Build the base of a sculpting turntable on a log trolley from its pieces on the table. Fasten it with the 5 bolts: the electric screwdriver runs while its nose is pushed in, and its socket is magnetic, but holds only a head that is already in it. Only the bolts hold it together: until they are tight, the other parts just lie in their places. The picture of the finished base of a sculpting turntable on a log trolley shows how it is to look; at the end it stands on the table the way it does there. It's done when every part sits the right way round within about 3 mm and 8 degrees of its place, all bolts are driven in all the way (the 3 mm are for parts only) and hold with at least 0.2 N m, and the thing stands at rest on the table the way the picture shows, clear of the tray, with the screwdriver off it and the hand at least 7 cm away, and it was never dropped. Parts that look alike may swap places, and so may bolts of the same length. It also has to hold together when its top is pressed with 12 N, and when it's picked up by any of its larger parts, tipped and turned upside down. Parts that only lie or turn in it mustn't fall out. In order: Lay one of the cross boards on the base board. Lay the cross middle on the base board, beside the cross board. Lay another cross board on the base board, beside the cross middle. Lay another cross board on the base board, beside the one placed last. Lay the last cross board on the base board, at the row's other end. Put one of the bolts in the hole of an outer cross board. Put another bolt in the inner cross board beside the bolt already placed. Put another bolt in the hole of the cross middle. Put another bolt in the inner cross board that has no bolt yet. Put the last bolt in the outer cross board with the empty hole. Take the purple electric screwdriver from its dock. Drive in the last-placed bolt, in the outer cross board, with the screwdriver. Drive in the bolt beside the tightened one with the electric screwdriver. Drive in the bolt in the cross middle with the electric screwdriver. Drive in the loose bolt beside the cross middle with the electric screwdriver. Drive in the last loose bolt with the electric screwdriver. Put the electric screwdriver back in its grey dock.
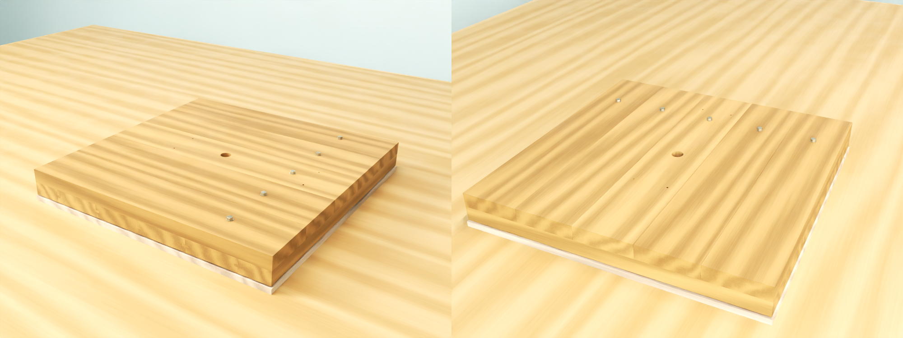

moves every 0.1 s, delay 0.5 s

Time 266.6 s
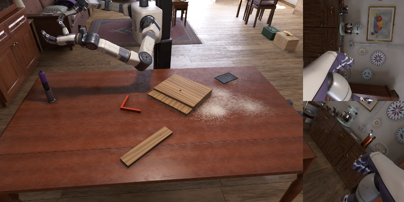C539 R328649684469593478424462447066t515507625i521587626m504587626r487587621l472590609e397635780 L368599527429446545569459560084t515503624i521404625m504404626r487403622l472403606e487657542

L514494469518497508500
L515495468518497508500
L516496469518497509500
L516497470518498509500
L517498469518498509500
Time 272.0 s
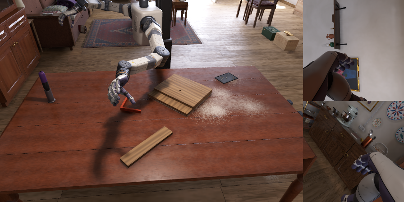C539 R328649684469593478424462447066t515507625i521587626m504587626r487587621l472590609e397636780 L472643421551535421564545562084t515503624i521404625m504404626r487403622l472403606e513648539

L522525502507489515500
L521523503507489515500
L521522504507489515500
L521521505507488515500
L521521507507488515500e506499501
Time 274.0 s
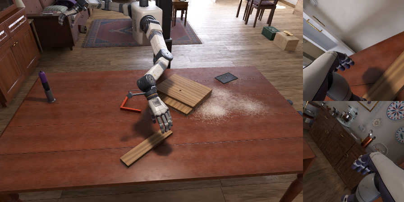C539 R328649684469593478424462447066t515507625i521587626m504587626r487587621l472590609e397635780 L509689433514598484455520587084t515503624i521404625m504404626r487403622l472403606e518653541

L502515505
L501509502501499501500
hold
hold
hold
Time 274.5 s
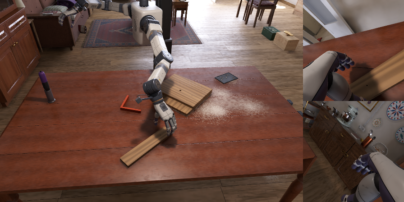C539 R329649684469593478424462447066t515507625i521587626m504587626r487587621l472590609e397635780 L514699439499600493435504576084t515503624i521404625m504404626r487403622l472403606e518657542

hold
hold
hold
hold
hold
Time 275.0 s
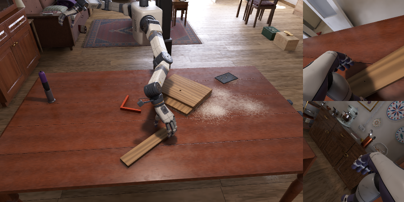C539 R328649684469593478424462447066t515507625i521587626m504587626r487587621l472590609e397635780 L514705441495600495431500572084t515503624i521404625m504404626r487403622l472403606e518658542

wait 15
L499502501
L499505501
L498510502499500500500
L498513502
L498515502
L498514501500501500500
L499511500
L500507500
hold
hold
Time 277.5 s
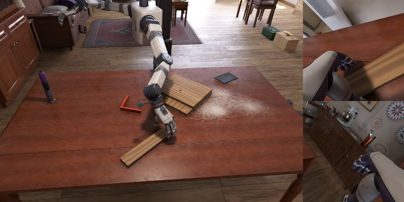C539 R328649684469593478424462447066t515507625i521587626m504587626r487587621l472590609e397635780 L514708441495600495431501572084t515503624i521404625m504404626r487403622l472403606e519660543

hold
Lt500494500i500506500m500504500r500505500l500501501
hold
Lt500494500i500506500m500505500r500505500l500503501
Lt500495500i500506500m500505500r500505500l500505502
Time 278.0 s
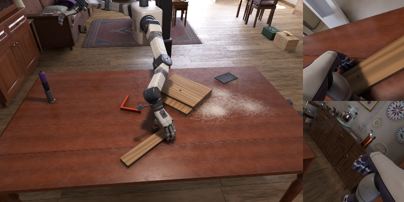C539 R328649684469593478424462447066t515507625i521587626m504587626r487587621l472590609e397635780 L513713441495600495432501573084t515503624i521404625m504404626r487403622l472403606e518662544

Lt500495500i500506500m500505500r500505500l500506502
Lt500495500i500506500m500505500r500505500l500506501
Lt500495500i500506500m500505500r500505500l500503500
Lt500495500i501500500m500505500r500505500l499500499
Lt499500500i500499500m500505500r500505500l499497498
Li500501500m500501500r501500500l499498498
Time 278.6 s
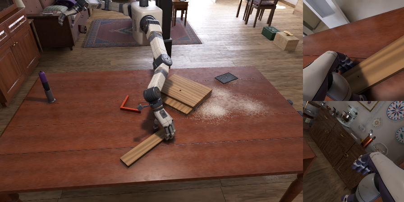C539 R328649684469593478424462447066t515507625i521587626m504587626r487587621l472590609e397635780 L513713441495600495432501573070t515495624i521412625m504410626r487410622l473408608e518662544

Lt500486499i500508500m500503499r500501500l499502498
Lt502472496i500514499m500506499r500503500
Lt503463492i499518498m500509498r500505500
Lt503465492
Lt503465492i499520497m501511498l500502500
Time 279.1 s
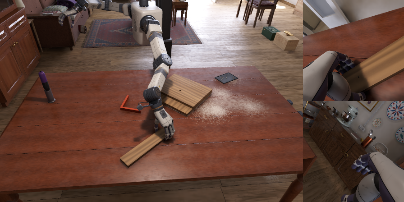C539 R328649684469593478424462447066t515507625i521587626m504587626r487587621l472590609e397635780 L513713441495600495432501573060t515491624i521416625m504417626r487417622l474418611e518662544

hold
hold
hold
hold
hold
hold
hold
Lm500511498r500505499
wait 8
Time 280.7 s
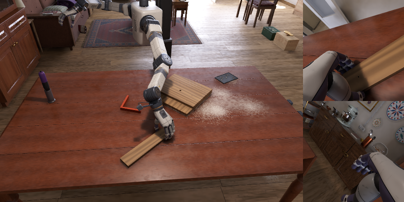C539 R328649684469593478424462447066t515507625i521587626m504587626r487587621l472590609e397635780 L513713441495600495432501573056t515488624i521418625m504417625r488417622l473421609e518662544

hold
hold
hold
hold
hold
hold
hold
hold
hold
hold
hold
hold
hold
Lr501505500
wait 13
L500498500
L500493500
L500485500
L500475500
L498468502e511489498
L494466504500502500500
L487469509500506501500t501465491i500521497
L478473515500511501500r500505499
L470479522500516501500
L464484525500518501500
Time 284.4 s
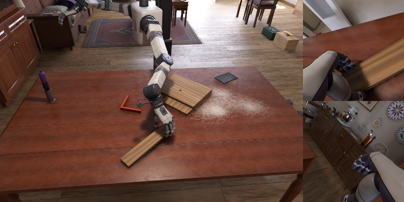C539 R328649684469593478424462447066t515507625i521587626m504587626r487587621l472590609e397635780 L513706441495600495432501573056t516488624i520417625m504417625r488417622l473421609e519660543

L461488526500519502500r500505500
L459490526501520502500
L459492526501520502500t500465492l499501500e505510506
L458493526501520502500
L457494526500520502500
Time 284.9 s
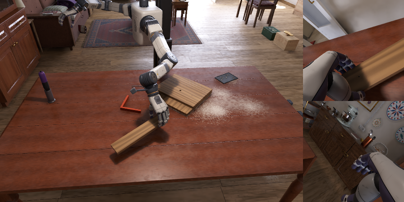C539 R328649684469593478424462447066t515507625i521587626m504587626r487587621l472590609e397635780 L504693448495600496444501583056t516488624i521417625m503417625r488418621l473421609e526660545

L457495526501520502500
L458497526501520502500
L458497527501520502500
L459498528500520502500e499502501
L459498528500520502500t500465491
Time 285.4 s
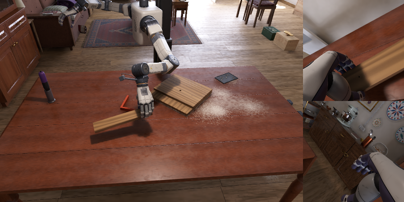C539 R328649684469593478424462447066t515507625i521587626m504587626r487587621l472590609e397635780 L486689460492600499471499596056t516488624i521417625m503417625r488418622l473421609e530666549

L458499528501521502500
L457499528501520502500
L457499528501520502500
L457499528501520502500
L458499528501520502500
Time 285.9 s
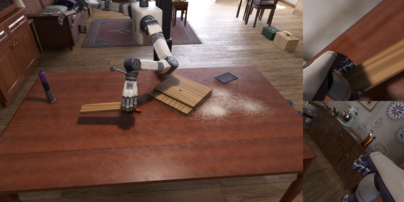C539 R328649684469593478424462447066t515507625i521587626m504587626r487587621l472590609e397635780 L463688475491600502508498600056t516488624i521418625m504418625r488418622l473421609e529669549

L458499527501520502500t500465491
L458499527500520502500
L458499526500519502500
L457500526501519502500
L457500526501519502500
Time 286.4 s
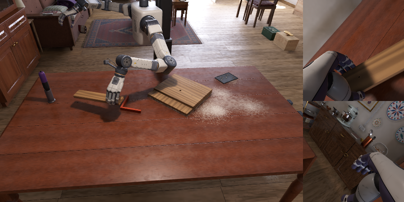C539 R328649684469593478424462447066t515507625i521587626m504587626r487587621l472590609e397635780 L443688489491599507541497591056t516488624i521418625m503418625r488418622l473421609e525667548

L457500526501520502500
L457500527501520502500
L458500527501520501500t499465492
L458499527501520501500
L458499527501520502500
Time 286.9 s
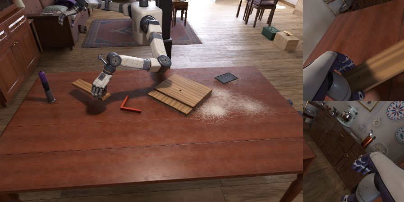C539 R328649684469593478424462447066t515507625i521587626m504587626r487587621l472590609e397635780 L422688502493599510569497573056t516488624i521418625m503418625r488418622l473421609e517665545

L458499528501520502500i500520497
L458499529501519502500t501464491
L459498528501519501500
L460499527501519501500
L462499525501518501500
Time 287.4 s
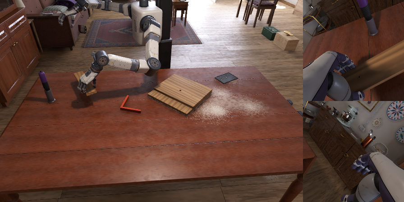C539 R328649684469593478424462447066t515507625i521587626m504587626r487587621l472590609e397635780 L402688516496599513589497545056t515488624i521418625m503418625r488418622l473421609e500669545

L466498521501516501500
L474497515501512501500
L484498509501507501500
L493499504
hold
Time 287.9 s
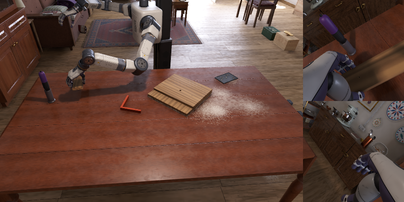C539 R328649684469593478424462447066t515507625i521587626m504587626r487587621l472590609e397635780 L382688529500599515599498514056t514488624i521418625m504418625r488418622l473421609e480670548

Ll499501501
hold
Lt502464492
Ll499503500
Ll499502500
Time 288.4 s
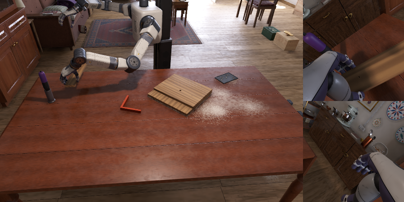C539 R328649684469593478424462447066t515507625i521587626m504587626r487587621l472590609e397635780 L372688535501599515600499499056t514488624i521418625m504418625r488418622l473421609e468668552

Ll499502500
Ll499503500
hold
Lt501464491l499502500
Ll499500500
hold
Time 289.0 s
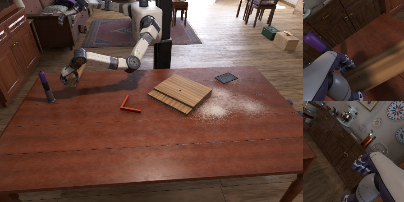C539 R328649684469593478424462447066t515507625i521587626m504587626r487587621l472590609e397635780 L373688535501599515600499500056t515488624i521418625m504418625r488418622l472421609e468668552

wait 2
B499501504
Ll500502501 B496501513
Lm501510499 B493502525
Ll500503500 B490503537
Ll499502500 B486504547
Ll499502500 B483506557
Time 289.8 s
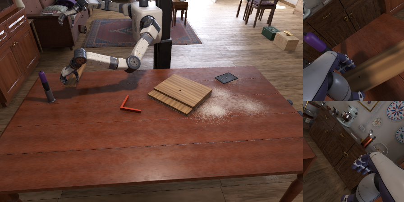C539 R328649684469593478424462447066t515507625i521587626m504587626r487587621l472590609e397635780 L373688535501599515600499500056t515488624i521418625m504418625r488418622l472421609e468668552

B481508564
B480509571
B479511576
L501499500501501500500 B479512579
B479514580
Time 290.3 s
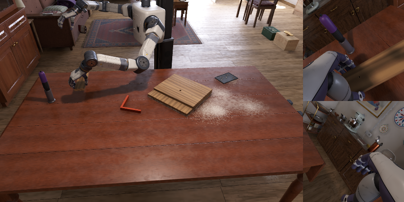C539 R333650666472593475430462440066t515507625i521587626m504587626r487587621l472590609e391635769 L393688523499599515599499510056t515488624i521418625m504418626r488418622l473422609e486668550

B481515578
Lm500510498 B482515576
B484515570
B486515564
B489513556
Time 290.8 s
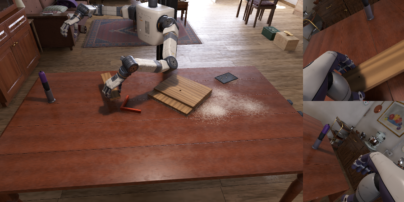C539 R355650622479593469448462423066t515507625i521587626m504587626r487587621l472590609e384635737 L450688500495599514593500536056t515488624i521418625m504418626r488418622l473422609e533668551

B492511547
B494508537
B496506525
B498503512
hold
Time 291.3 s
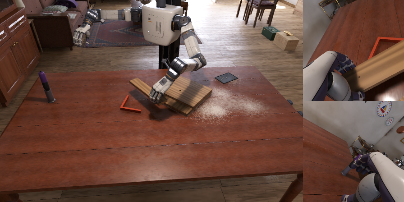C539 R389649583488593464471462412066t515507625i521587626m504587626r487587621l472590609e386635701 L514688490491599513581500559055t515488624i521418625m503418626r488418622l473422609e580668561

hold
hold
hold
hold
hold
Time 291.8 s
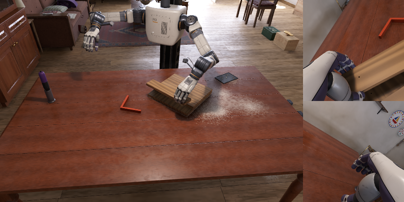C539 R408649567492593463481462409066t515507625i521587626m504587626r487587621l472590609e390635684 L543688490490599512573500568055t515488624i521418625m503418626r488418622l473422609e599668568

hold
L499499500
hold
hold
hold
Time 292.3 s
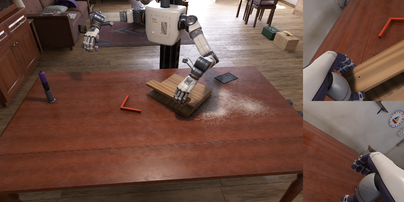C539 R407649567493593463481462409066t515507625i521587626m504587626r487587621l472590609e390635684 L542688490490599512573499568055t515488624i521418625m503418626r488418622l473422609e599668568

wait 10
Lm501510498
hold
hold
hold
hold
hold
hold
Lt502464491
hold
hold
hold
hold
Lt501464491
hold
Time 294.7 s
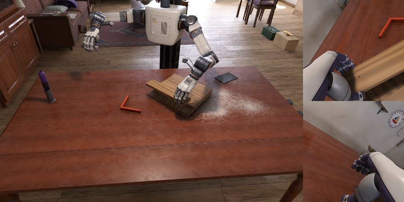C539 R407649567493593463481462409066t515507625i521587626m504587626r487587621l472590609e390635684 L542688490490599512573499568055t515488624i521418625m504418626r488418622l473422609e599668568

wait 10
Lt500464491
hold
hold
hold
R501500500 L500500500
R506502498500498500500 L501503500
R515506496500495500500 L502508500500500501500
R527511492500491500500 L503516499500500502500
R538515488501488500500 L503521499500500503500
R545518486501485500500 L503524499500500503500
R548519486501484500500 L502522500
R548519486500484499500e506507477 L502515500l500501500
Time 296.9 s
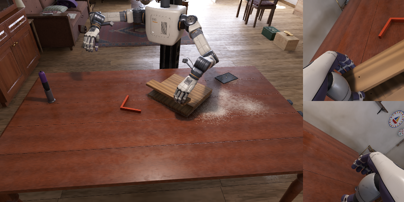C539 R408650567493593463482462409066t515507625i521587626m504587626r487587621l472590609e390635684 L542688490490599512573499568055t515488624i521418625m504418626r488418622l473422609e599668568

R548518485500484499500 L500508500
R548518485500484499500 L500503500
R549518484501483500500 L500501501501500501500l499502500
R548518484501484500500
R547518484500484499500e513507470
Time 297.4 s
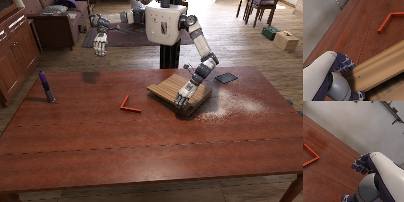C539 R426657561500593463501463407066t515507625i521587626m504587626r487587621l472590609e392639676 L543698490487599511573502568055t515488624i521418625m504418626r488418622l473422609e600673571

R547519485500484499500 Ll499501500
R546517485500484499500 L500499500t501464491
R546516485500484500500
R543516487500486500500
R535513489500489500500
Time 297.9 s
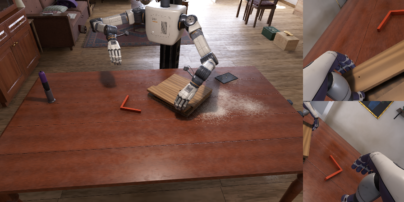C539 R450666554511593466526464410066t515507625i521587626m504587626r487587621l472590609e396643662 L543700490487598512573502568055t515488624i521418625m504418626r488418622l473422609e600673571

R524509492500492499500
R512504496
hold
R500500501500500500500
hold
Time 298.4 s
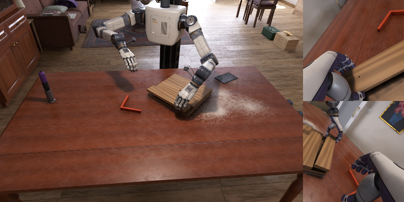C539 R473674546520593470548464420066t515507625i521587626m504587626r487587621l472590609e404647647 L543700490486598512573502568055t515488624i521418625m504418626r488418622l473422609e600674571

hold
R500500500
hold
hold
hold
hold
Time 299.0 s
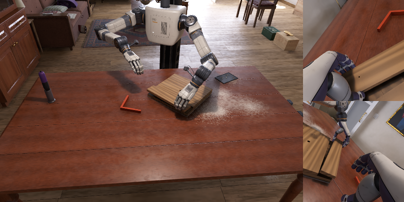C539 R479677544522593472554464424066t515507625i521587626m504587626r487587621l472590609e408649643 L543700490486598512573502568055t515488624i521418625m504418626r488418622l473422609e600674571

hold
hold
hold
hold
hold
hold
hold
hold
hold
hold
Lm500510498
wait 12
Ll499501501
hold
hold
Ll500503500
Ll500502500
Ll500502500
hold
Ll499502500
L500500500
L501503499500499501500l499501500
L502507499l499500500
L502510499501499501500
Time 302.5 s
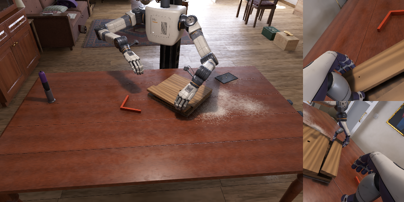C539 R479677544522593472554464424066t515507625i521587626m504587626r487587621l472590609e408649643 L543700490486598512573502568055t515488624i521418625m503418626r488418622l473422609e600674571

L502510500m501510498
L502509501l499502501
L502507503
L501504503
L501503502
L501503501
Ll500501500
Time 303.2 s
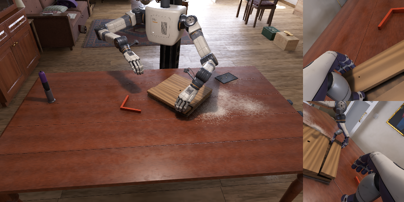C539 R479677544522593472554464424066t515507625i521587626m504587626r487587621l472590609e408649643 L544703489486598512572502569055t515488624i521418625m503418626r488418622l473421609e600675572

L500501500
hold
L499501501i500520497l499502500
hold
L499501501
